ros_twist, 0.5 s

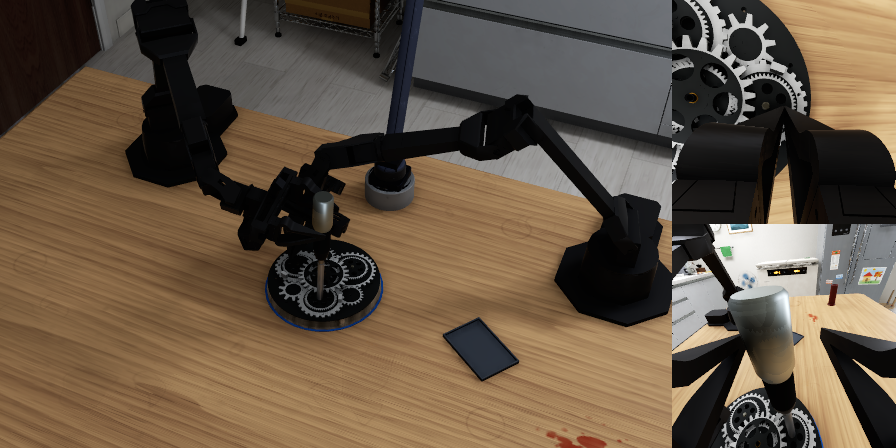R 338 18 217, -10 98 -18, 99 10 -2, 66. L 268 -83 43, 37 -18 -91, -4 -98 18, 0. Camera 1323 502 1231, -66 -31 -68, -41 91 -1

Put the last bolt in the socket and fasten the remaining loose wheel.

right_twist: {linear: {x: -0.018, y: -0.016, z: 0.010}, angular: {x: 0.09, y: -0.12, z: 0.03}}
right_gripper: {position: 0.066}
left_twist: {linear: {x: 0.000, y: 0.000, z: 0.000}, angular: {x: 0.00, y: 0.00, z: 0.00}}
left_gripper: {position: 0.000}
